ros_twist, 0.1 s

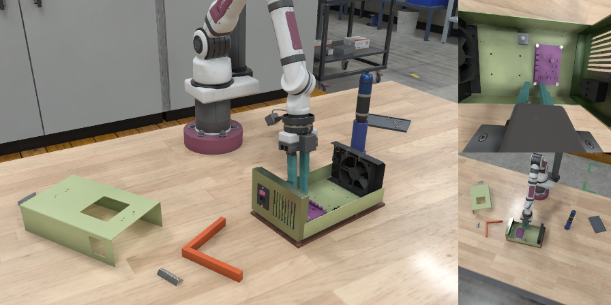R 392 10 36, 17 -5 -98, 7 -100 7, 20. Camera 1120 -579 583, -78 44 -44, 49 87 0

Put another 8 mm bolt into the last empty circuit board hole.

twist: {linear: {x: 0.000, y: 0.000, z: 0.000}, angular: {x: 0.00, y: 0.00, z: 0.00}}
gripper: {position: 0.021}
